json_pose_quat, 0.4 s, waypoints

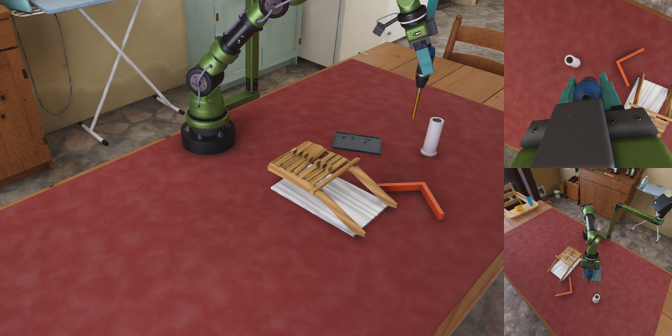R 485 352 300, 37 23 -90, 55 -83 1, 40. Camera 985 -755 771, -59 56 -58, 69 73 1
{"arm": {"position": [0.485, 0.352, 0.300], "rotation": [0.059, -0.932, -0.282, -0.218], "gripper": 0.040}}

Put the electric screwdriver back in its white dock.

{"arm": {"position": [0.503, 0.443, 0.280], "rotation": [0.086, -0.903, -0.342, -0.246], "gripper": 0.001}}
